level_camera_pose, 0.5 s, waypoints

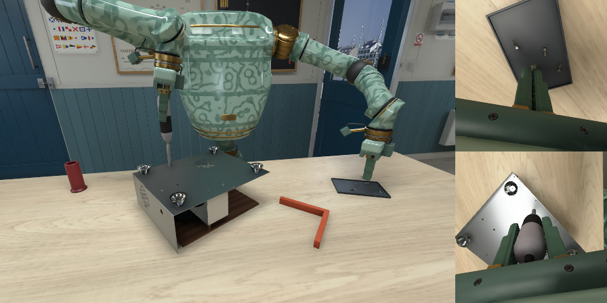R -175 109 573, -19 98 -3, -16 0 99, 31. L 435 310 599, 0 100 0, 70 0 72, 2. Base. Camera 364, 0 35 94, 100 1 0
R456527393481598497484500599031 L609578400500600500570500572002 B500500500

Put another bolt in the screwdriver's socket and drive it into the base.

R456527393481598496484501599021 L609578400500600500570500572000
